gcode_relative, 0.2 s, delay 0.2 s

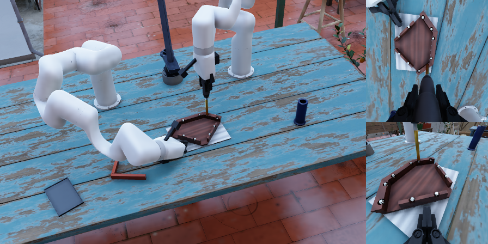R 479 -81 31, -48 71 -52, 83 56 0, 0. L 345 64 199, 1 1 -100, -98 -17 -1, 33. Camera 1536 -289 1113, -73 15 -67, 27 96 -7

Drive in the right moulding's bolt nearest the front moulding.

T2 G91 G1 X0.0 Y0.0 Z-2.4 A0.0 B0.0 C0.0 S0.0
